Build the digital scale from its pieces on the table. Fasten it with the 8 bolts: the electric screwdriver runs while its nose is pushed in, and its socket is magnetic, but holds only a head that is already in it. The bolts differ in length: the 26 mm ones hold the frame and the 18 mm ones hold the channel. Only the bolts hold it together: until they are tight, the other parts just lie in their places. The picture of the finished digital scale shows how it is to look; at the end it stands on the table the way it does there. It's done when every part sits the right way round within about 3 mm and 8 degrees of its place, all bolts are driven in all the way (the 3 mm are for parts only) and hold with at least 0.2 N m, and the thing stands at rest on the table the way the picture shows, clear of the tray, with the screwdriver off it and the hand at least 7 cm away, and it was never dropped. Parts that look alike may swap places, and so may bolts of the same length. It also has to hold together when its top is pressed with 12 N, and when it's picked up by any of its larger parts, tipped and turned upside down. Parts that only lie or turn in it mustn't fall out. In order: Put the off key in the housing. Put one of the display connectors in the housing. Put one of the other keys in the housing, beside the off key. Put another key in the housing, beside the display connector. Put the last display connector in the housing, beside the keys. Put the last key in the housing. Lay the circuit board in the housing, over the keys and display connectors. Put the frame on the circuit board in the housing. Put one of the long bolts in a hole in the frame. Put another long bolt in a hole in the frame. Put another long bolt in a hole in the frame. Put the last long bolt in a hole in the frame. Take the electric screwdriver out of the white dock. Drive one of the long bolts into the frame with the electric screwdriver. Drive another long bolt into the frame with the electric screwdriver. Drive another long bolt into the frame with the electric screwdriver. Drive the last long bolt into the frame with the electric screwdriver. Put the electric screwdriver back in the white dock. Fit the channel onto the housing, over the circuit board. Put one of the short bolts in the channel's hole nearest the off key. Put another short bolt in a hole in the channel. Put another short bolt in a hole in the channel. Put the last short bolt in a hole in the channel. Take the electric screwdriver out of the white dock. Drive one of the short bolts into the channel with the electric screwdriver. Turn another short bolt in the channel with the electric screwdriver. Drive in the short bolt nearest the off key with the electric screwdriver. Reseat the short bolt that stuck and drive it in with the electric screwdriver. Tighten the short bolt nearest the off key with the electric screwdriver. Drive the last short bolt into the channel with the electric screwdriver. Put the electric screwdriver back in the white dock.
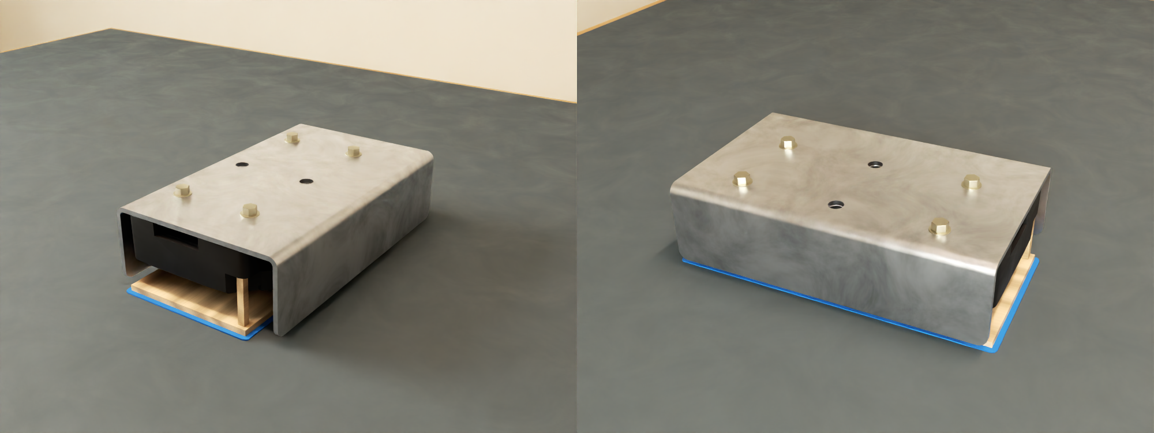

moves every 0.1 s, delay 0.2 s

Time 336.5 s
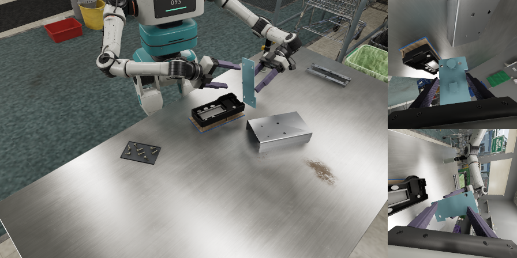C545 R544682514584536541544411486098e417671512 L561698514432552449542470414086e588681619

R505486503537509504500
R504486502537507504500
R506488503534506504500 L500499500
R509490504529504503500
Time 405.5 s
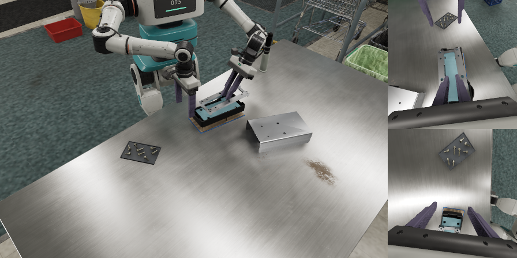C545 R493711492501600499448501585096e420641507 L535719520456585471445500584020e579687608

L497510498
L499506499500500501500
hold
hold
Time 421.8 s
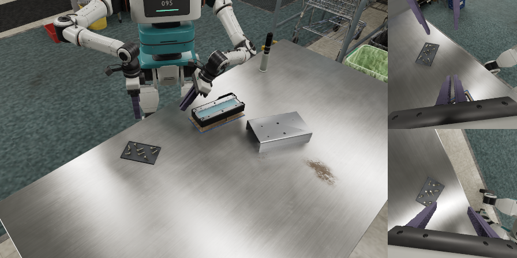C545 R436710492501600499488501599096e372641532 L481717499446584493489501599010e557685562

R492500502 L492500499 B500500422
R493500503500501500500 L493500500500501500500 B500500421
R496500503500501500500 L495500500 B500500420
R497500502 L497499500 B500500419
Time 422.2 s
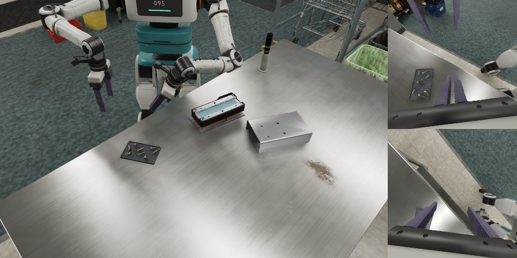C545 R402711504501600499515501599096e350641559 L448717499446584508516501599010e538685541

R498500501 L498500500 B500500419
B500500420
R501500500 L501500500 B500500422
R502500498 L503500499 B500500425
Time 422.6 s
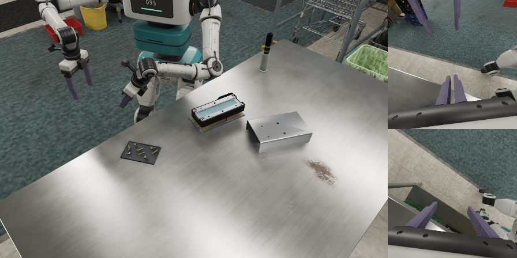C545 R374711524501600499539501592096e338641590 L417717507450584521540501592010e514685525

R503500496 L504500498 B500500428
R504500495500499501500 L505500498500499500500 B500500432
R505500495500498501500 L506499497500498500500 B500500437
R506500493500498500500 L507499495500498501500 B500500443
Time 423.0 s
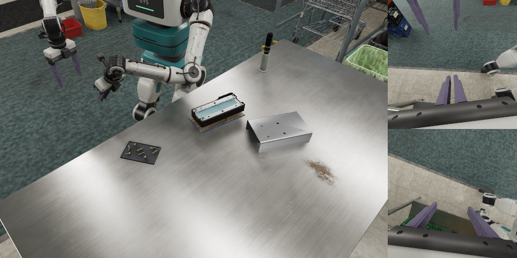C545 R355711545500600499558501581096e334641618 L394718520456584532559501581010e492685516

R506499491500498500500 L508500493500498501500 B500500448
R506500490500498500500 L509501493500498500500 B500500454
R506500489500497500500 L509500493500497500500 B500500461
R506500488500497500500 L509500492500497500500 B500500469
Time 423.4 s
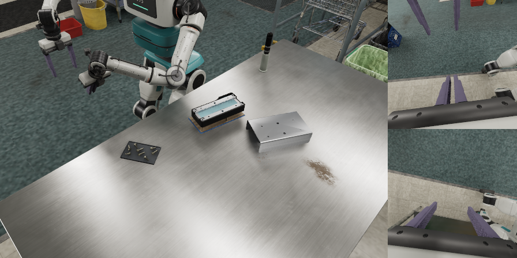C545 R346710560500600499569501573096e336641635 L381717530460584537569501572010e478686512

R507500487500497500500 L510500490500497500500 B500500476
R507500487500497500500 L511500490500497500500 B500500483
R507500486500497500500 L510500491500497500500 B500500491
R507500486500496500500 L510500490500497500500 B503500498
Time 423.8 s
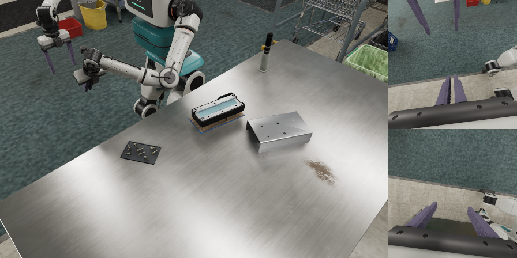C545 R344711564500600499571501571096e339641639 L378717533461584538571502570010e475686509

R506500487 L510500490500497500500 B513500501
R504500491500498500500 L506500494500498500500 B527500500
R500502495 L501502497 B540500499
R498502498 B550500500
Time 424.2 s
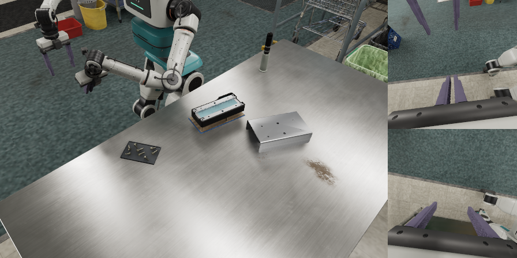C545 R343710556500600499568501574096e336641630 L378717526459584536568502573010e475687504

R500501499 L501501499 B556500500
B559500500
B559500499
B555500499
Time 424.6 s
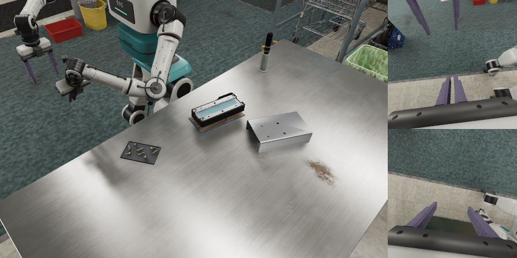C545 R325711539500600499568501574096e319641614 L360717509459584536569502573010e458687488

B547500500
L500499501500499500500 B536500500
B524500500
L501499501500500500500 B511500500
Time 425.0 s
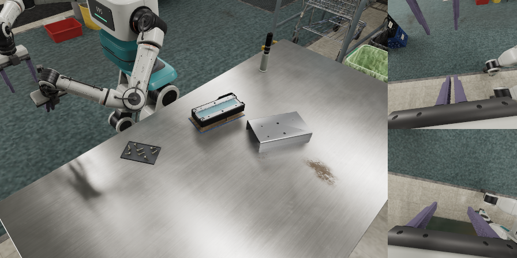C545 R309711524500600499568501574096e303641600 L344718494460584536568501573010e442687474

R501499500 B502500502
R502499498500499501500 L503499499 B499500507
R503499494500498500500 L505499496500498500500 B499500514
R505500490500498500500 L507500493500497500500 B500500520
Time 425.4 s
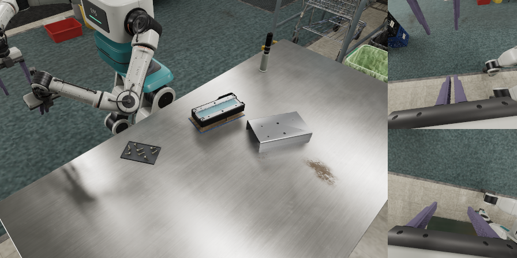C545 R308710521500600499567501575096e301641596 L344717492459584536568501574010e441687472

R507500489500498500500 L508500492500498501500 B500500525
R506500490500498500500 L509500493500498500500 B501500531
R507500490500497500500 L509501494500497500500 B501500537
R507500490500497500500 L509501493500497500500 B500500542
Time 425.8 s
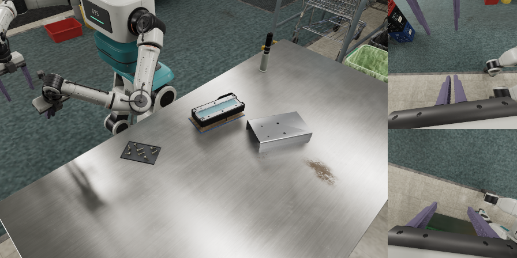C545 R316710509500600499558501581096e303641582 L355717483455584531559502581010e454687473

R508500491500497500500 L509500494500498500500 B500500547
R507500492 L509499495500498500500 B500500552
R507500492499498501500 L509500496500498500500 B500500557
R507500493499498501500 L509500497500498500500 B500500561
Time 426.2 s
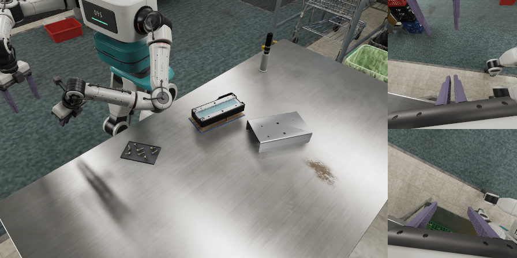C545 R332711490500600500542500591096e307641561 L374717472450584522543502590010e475687479

R508499494500498500500 L509500497500498500500 B500500565
R507500495500498500500 L508501497501498500500 B500500569
R507500495500498500500 L507500498501498500500 B500500572
R506500496500498500500 L506500499500498500500 B500500575
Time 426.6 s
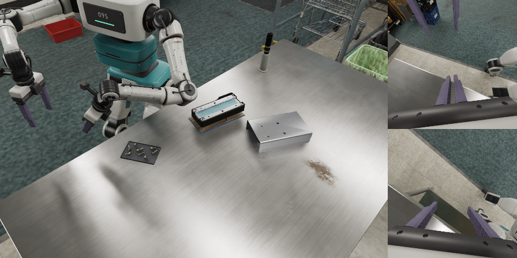C545 R356710471500600499520501598096e318641535 L402717464446584510521501598010e499687492

R506500497 L506500500 B500500577
R505500498499499500500 L506500500500499500500 B500500579
R504500499499499500500 L505500500 B500500581
R504500499 L503500500500499500500 B500500583
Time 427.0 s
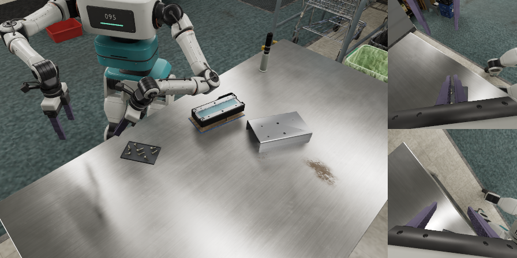C545 R388711457500600499494501600096e336641511 L435717462445584496495502600010e521686514

R504500499500499500500 L503500501 B500500583
B500500583
B500500583
R500500500 L500500500 B500500583
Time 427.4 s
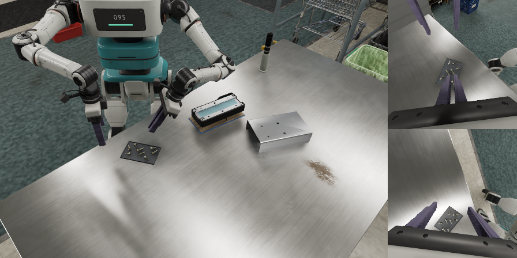C545 R424711453500600500467500595096e359641490 L467717469448584481468501595010e537686543

B500500582
R499500500 L499500499 B500500580
R497499499 L498500499 B500500578
R496499499500501499500 L497500498 B500500576
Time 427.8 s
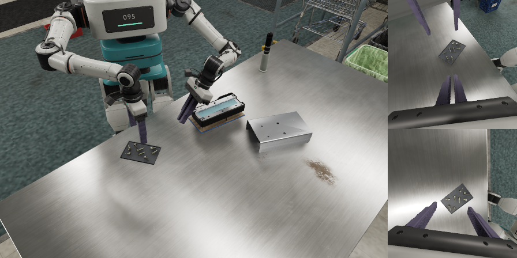C545 R458711457500600500445500583096e386642477 L495717484455584469446502584010e545686572

R496500499 L496500498500501500500 B500500574
R496501499500501500500 L496500497 B500500570
R495500497 L496500496501502500500 B500500567
R493500496500502500500 L496500495 B500500563
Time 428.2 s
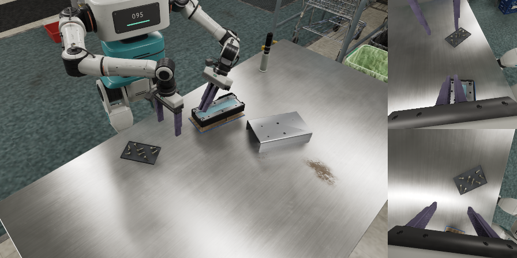C545 R485711467501600500428501569096e410642470 L515717501462584460429502570010e544687599

R493500496 L496500495500502500500 B500500559
R493500496500502500500 L495500494 B500500554
R493500495500502500500 L495500493500502499500 B500500549
R492500494500502500500 L495500493500502499500 B500500544
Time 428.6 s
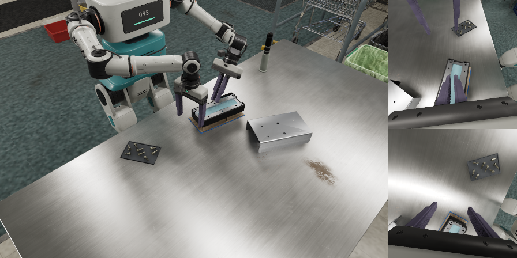C545 R503711478501600500418501557096e429642468 L528717517469584455418501558010e540687617

R492500494500502500500 L495500492500502500500 B500500539
R492500494500502500500 L495500492500502500500 B500500534
R491500493500502500500 L495500491500502500500 B500500528
R491500493500503500500 L494500491500502500500 B500500522
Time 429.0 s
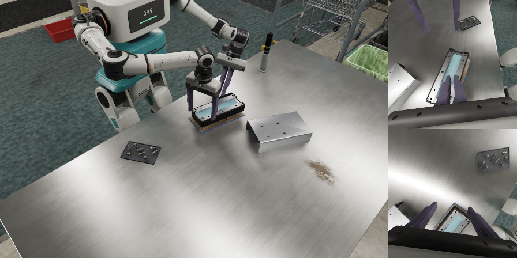C545 R512711486501600500413501549096e440642467 L534717527474584452414502550010e535687627

R491500492500503500500 L494500490500503500500 B500500516
R491500492500503500500 L495500490500503500500 B500500511
R491500492 L495500490500503500500
R491500492500502500500e490496494 L495500491
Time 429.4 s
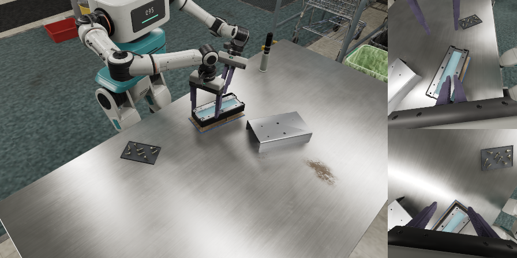C545 R514711487501600500412501548096e442641465 L534717528474584452413501549010e533687628

R492500494500502500500 L495500492500502500500
R495500496500502500500 L497500495
hold
hold
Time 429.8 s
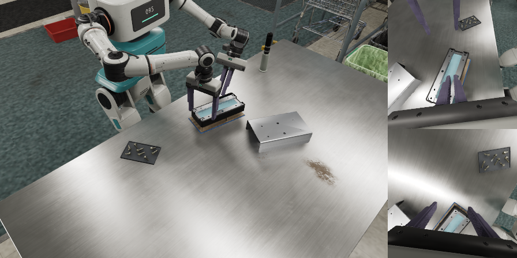C545 R511711484501600500414501551096e439640463 L533717525473584453414501552010e533686625

hold
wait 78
R498501499501499500484
R493503498502498501500
R486506495504495501468
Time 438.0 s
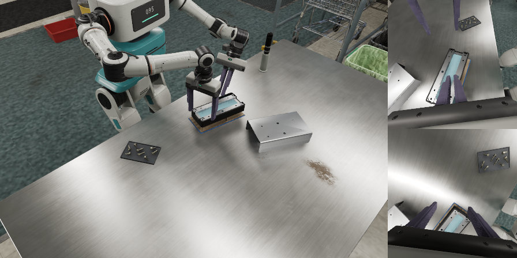C545 R511711484501600500414501551096e438641463 L533717525473584453414501552010e533686625

R476509491508491502500
R466512488511488503480
R459514486513486503500
R454515485515484503484
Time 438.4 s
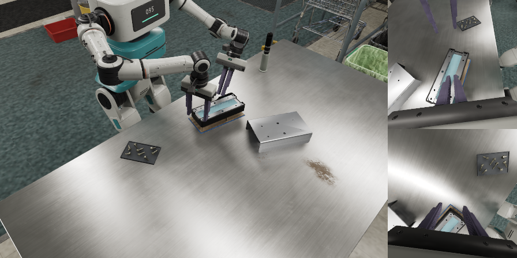C545 R502714481498600509409494541054e429644458 L533717525473584453414501552010e533686625

R453517484516483502500
R453517483517484501490
R453517483517484501500
R453516484517484500500
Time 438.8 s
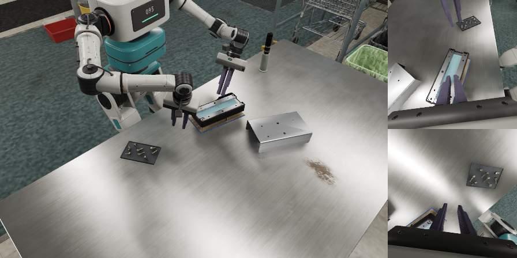C545 R482721474490595530402485516024e413650454 L533717525473584453414501552010e533686625

R453515485517484499500
R453515486518485498500
R454516486518486497500
R456516485517487496500
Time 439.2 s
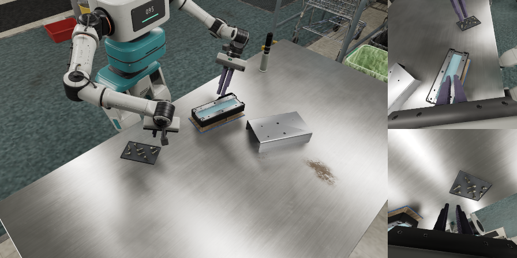C545 R461728467481584551402485488023e403655453 L533717525473584453414501552010e533686625

R462514486516488496500
R468511488513490497500
R477508491509493498500
R485505494505495499500
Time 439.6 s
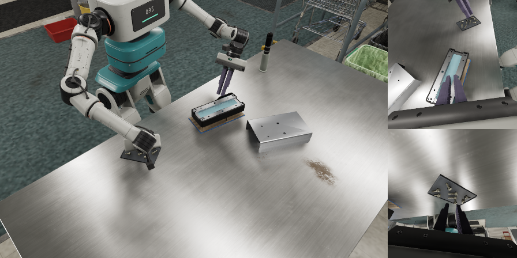C545 R443734461475570567405497468023e402661455 L533717525473584453414501551010e533686625

hold
hold
hold
R500500500
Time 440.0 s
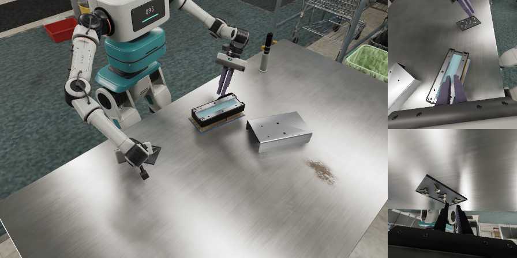C545 R437736458472565570407501462023e404662455 L533717525473584453414501552010e533686625

hold
hold
hold
hold
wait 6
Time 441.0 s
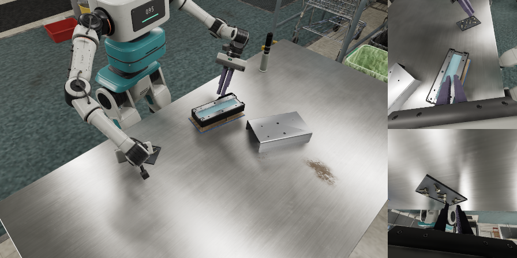C545 R437736458472566570407501462023e404662455 L533717525473584453414501552010e533686625

hold
R499502503
R497506506500501500500
R496510509
R495512511500501500500
R496510511
R497508509
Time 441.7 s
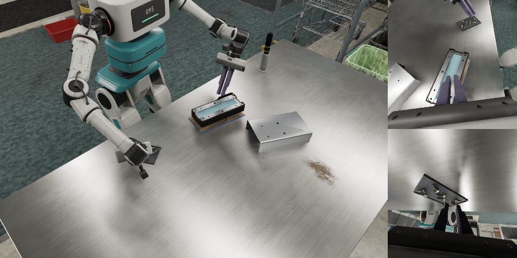C545 R436739462473566570407501463023e400663455 L533717525473584453414501552010e533686625

R498505506
R499503503500500500485
hold
hold
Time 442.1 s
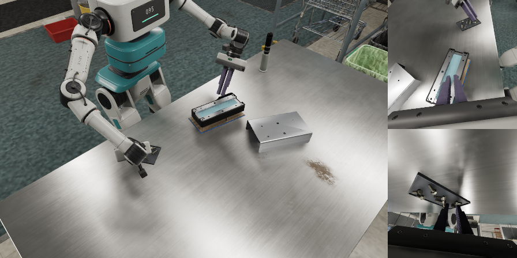C545 R435742465473566570407501463023e399664456 L533717525473584453414501552010e533686625

hold
hold
hold
hold
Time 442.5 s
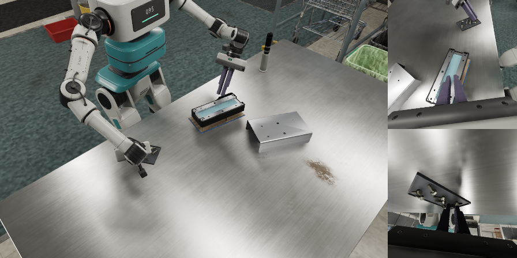C545 R435742465473566570407501463014e399664456 L533717525473584453414501552010e533686625

hold
R499499500
R499493500
R500486500
R501483500
R500484500
R500490500
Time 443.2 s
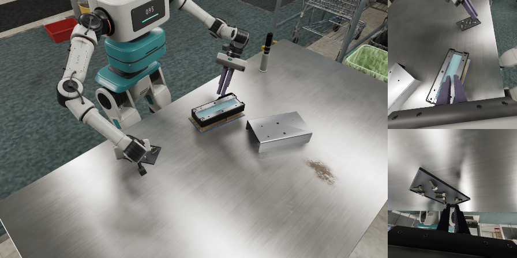C545 R435737465473566570407501463014e396662455 L533717525473584453414501552010e533686625

hold
hold
hold
Re495516505
hold
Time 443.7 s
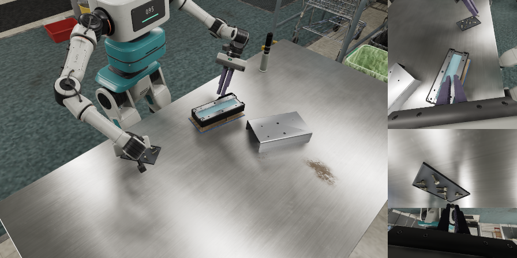C545 R435735465473566570407501464014e396661455 L533717525473584453414501552010e533686625

hold
hold
hold
hold
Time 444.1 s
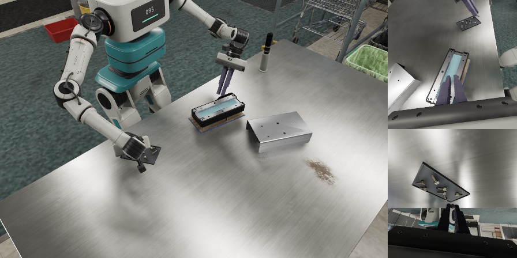C545 R435735465473566570407501464014e394665456 L533717525473584453414501552010e533686625

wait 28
R500500501
R504499503500499497500
R509497506499498493500
R517495512497496487500
R525492519496494482500
